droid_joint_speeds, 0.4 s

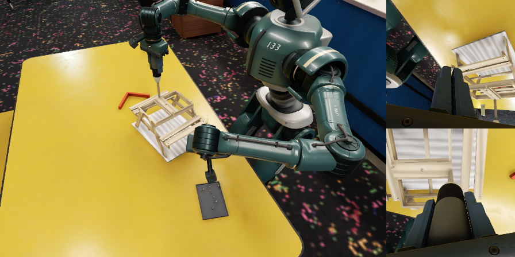R joints 100 46 -86 99 98 -100 25, 467 -209 315, 1 0 -100, 50 -87 0, 36. L joints 91 59 -88 91 126 -91 93, 431 242 276, -28 -50 -82, 87 -50 0, 2. Torso joints 413. Base. Camera 667 712 885, -26 -66 -70, -93 37 0

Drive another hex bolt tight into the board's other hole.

[0.00, 0.00, 0.00, 0.00, 0.00, 0.00, 0.00, 1.00, 0.00, 0.00, 0.00, 0.00, 0.00, 0.00, 0.00, 1.00, 0.000, 0.000, 0.000, 0.000]
